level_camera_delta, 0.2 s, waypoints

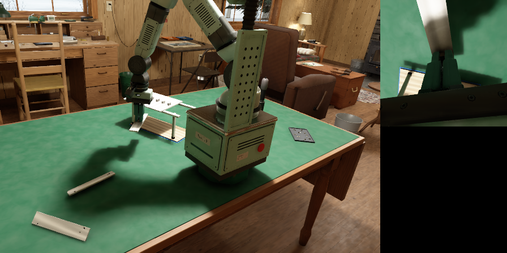R -168 495 1103, -1 100 1, -100 -1 10, 7. Camera 1392, 3 42 90, 100 -8 0

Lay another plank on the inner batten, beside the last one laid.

R520458513500512499493
